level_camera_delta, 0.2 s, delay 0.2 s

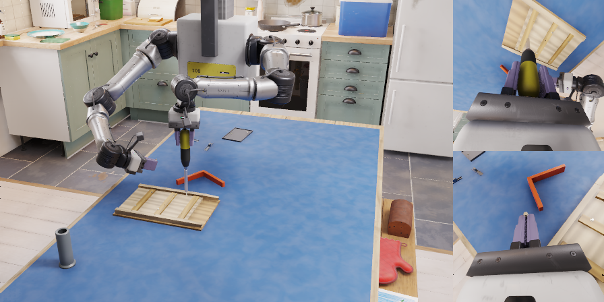R -273 788 1635, 80 42 42, 47 0 -88, 2. L -132 612 1449, -1 100 -3, -100 -1 3, 32. Base. Camera 877, 0 41 91, 100 0 0

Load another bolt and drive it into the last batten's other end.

R500500500500500500498 L487513456500500500468 B500500500
